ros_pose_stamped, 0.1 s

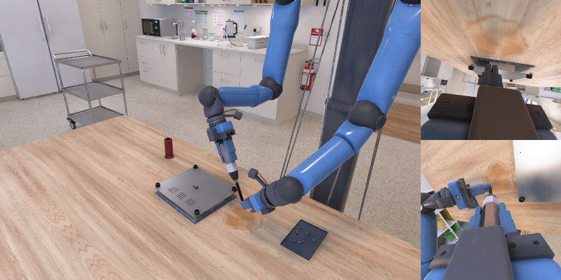R 448 -109 206, 0 49 -87, 0 -87 -49, 33. L 449 -16 64, -1 -73 -69, 100 -1 0, 1. Base. Camera 1034 516 694, -56 -70 -44, -78 63 0
right_pose: {position: {x: 0.4479, y: -0.1092, z: 0.2063}, orientation: {x: -0.967, y: 0.001, z: 0.000, w: 0.253}}
right_gripper: {position: 0.0329}
left_pose: {position: {x: 0.4488, y: -0.0160, z: 0.0639}, orientation: {x: 0.651, y: 0.649, z: -0.281, w: 0.277}}
left_gripper: {position: 0.0014}
base: {forward: 0.0000, left: 0.0000, turn_left: 0.000}

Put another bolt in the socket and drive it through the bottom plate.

right_pose: {position: {x: 0.4478, y: -0.1083, z: 0.2079}, orientation: {x: -0.966, y: 0.002, z: -0.001, w: 0.258}}
right_gripper: {position: 0.0229}
left_pose: {position: {x: 0.4488, y: -0.0177, z: 0.0662}, orientation: {x: 0.650, y: 0.647, z: -0.285, w: 0.280}}
left_gripper: {position: 0.0000}
base: {forward: 0.0000, left: -0.0001, turn_left: 0.000}
